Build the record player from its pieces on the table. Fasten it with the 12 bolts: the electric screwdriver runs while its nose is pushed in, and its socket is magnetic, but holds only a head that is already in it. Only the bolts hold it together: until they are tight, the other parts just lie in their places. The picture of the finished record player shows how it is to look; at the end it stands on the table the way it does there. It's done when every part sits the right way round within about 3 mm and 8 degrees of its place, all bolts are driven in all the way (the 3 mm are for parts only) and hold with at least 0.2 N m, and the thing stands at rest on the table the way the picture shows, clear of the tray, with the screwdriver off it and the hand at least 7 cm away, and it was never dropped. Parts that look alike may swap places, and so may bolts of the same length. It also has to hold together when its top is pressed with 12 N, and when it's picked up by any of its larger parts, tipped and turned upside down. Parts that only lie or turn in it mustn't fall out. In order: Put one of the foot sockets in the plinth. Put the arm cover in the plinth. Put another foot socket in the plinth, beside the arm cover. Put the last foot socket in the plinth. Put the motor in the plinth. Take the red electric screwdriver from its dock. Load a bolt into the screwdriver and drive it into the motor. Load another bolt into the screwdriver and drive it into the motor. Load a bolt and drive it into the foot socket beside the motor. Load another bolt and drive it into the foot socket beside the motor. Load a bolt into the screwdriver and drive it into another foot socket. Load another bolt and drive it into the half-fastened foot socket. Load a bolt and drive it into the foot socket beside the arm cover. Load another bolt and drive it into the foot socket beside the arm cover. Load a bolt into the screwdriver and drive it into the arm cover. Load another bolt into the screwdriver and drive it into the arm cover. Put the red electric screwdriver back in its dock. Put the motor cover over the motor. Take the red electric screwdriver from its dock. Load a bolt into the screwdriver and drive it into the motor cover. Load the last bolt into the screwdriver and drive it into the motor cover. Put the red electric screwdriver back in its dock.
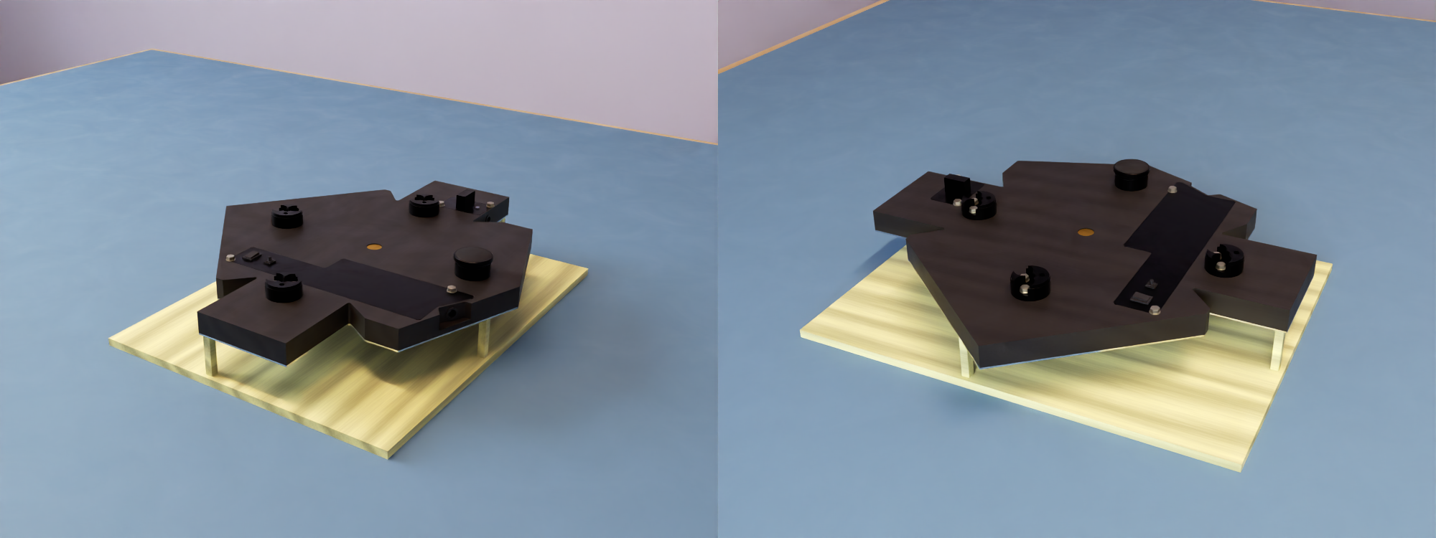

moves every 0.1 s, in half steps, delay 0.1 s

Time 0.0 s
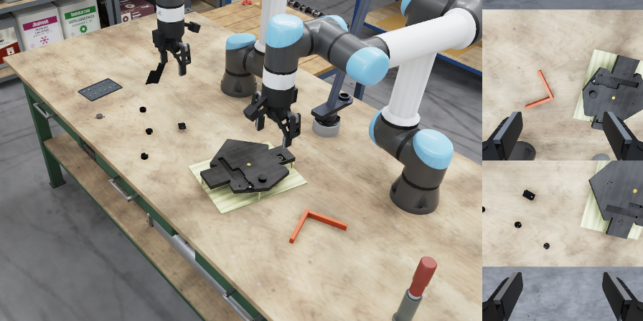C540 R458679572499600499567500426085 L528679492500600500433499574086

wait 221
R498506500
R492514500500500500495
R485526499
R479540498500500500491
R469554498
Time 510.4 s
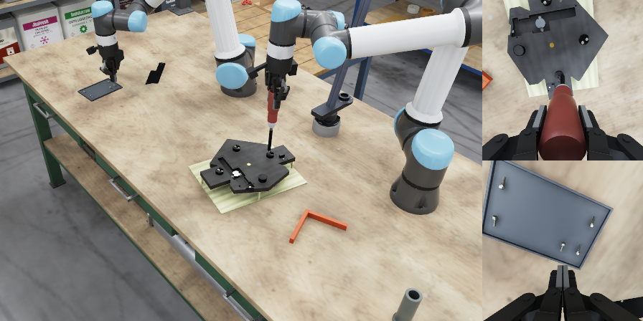C540 R384751674502600499534500594000 L534698561497600499466500594036

hold
hold
hold
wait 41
R498504502
R496510503 L500500498
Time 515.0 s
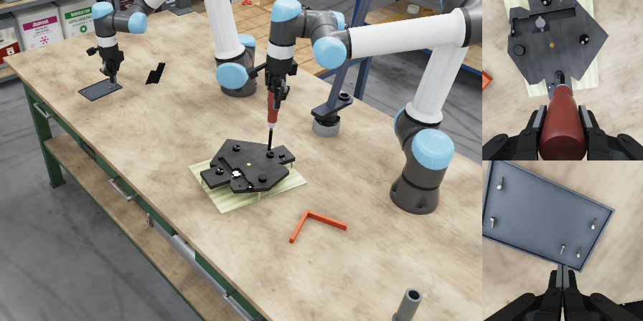C540 R384752674502600499534500594000 L534698561497600499466500594036

R496516503500502500500
R495520503 L500500498
R495520503500502500500 L500500498
R496518503
R498512502 L502502500
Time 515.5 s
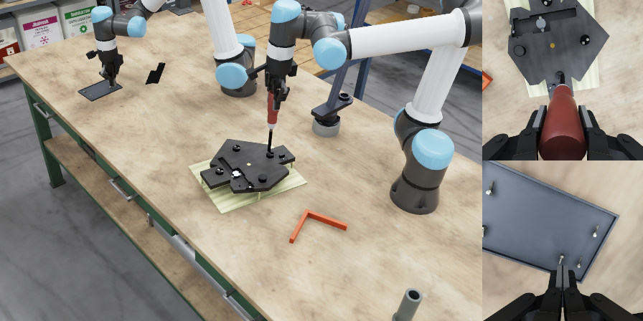C540 R382756675502600499535500594000 L533698561497600499466499594036

R498510500
R494504501 L500502500
R490502502
R487500505 L500502500
R487500505
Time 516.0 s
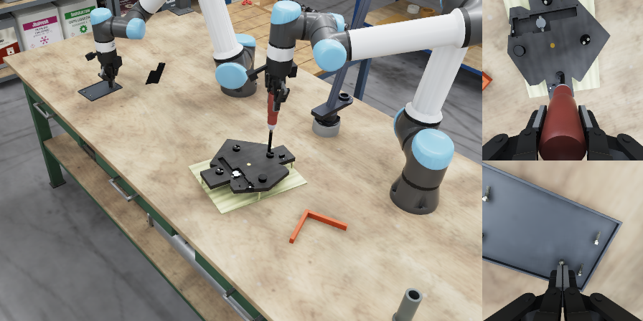C540 R381758675502600499535500594000 L534699561497600499466500594036

R491496504 L500498500
R494490501500502500514
R500482498500508500507
R503476493500516498506
R505478493500520498500
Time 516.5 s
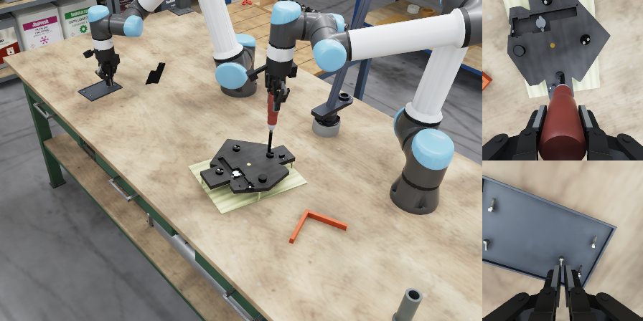C540 R379755676502600499539500592003 L534699561497600499466500594036

R507484492500518498500
R505492495500512500500
hold
hold
hold
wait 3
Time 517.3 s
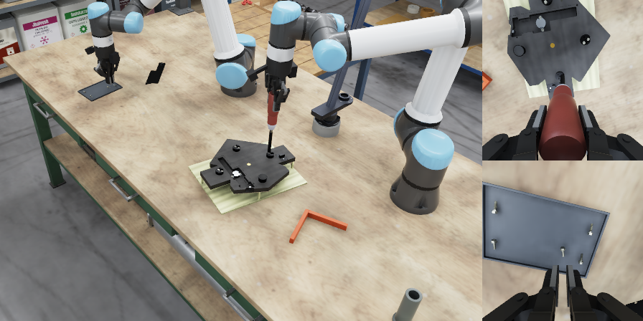C540 R380752674503600499549500587009 L534699561497600499466500594036

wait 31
R500502500500498500500
R498506500500496500500 L500500500
R498512502500494500500 L500502500
R496516503500490500500 L500502500
R496518503500490500500 L500502500
R498520502500492500500 L500502500
